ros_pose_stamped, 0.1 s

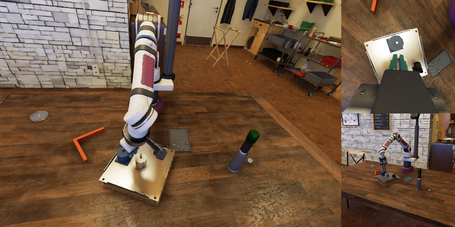R 413 -87 877, -32 -11 -94, -66 74 13, 6. Camera 755 -66 1329, -75 20 -62, 17 98 11
pose: {position: {x: 0.4126, y: -0.0866, z: 0.8768}, orientation: {x: 0.360, y: -0.917, z: -0.006, w: 0.171}}
gripper: {position: 0.0060}

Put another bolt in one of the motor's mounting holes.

pose: {position: {x: 0.4237, y: -0.0997, z: 0.8579}, orientation: {x: 0.330, y: -0.929, z: 0.051, w: 0.159}}
gripper: {position: 0.0000}
